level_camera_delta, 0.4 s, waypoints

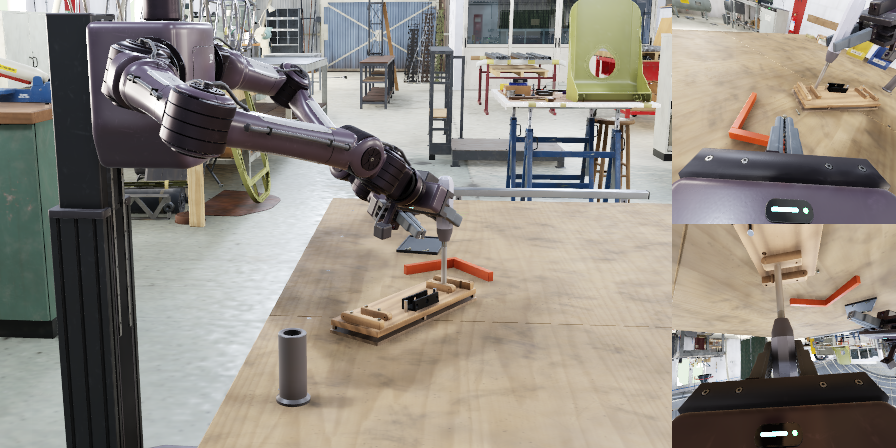R 204 342 1542, 61 52 59, -70 1 72, 29. L 173 422 1767, 47 36 -81, -83 -14 -54, 2. Base. Camera 1265, 0 22 97, 100 0 0

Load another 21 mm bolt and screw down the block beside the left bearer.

R499505499499501502471 L481498433483504473498 B500500500
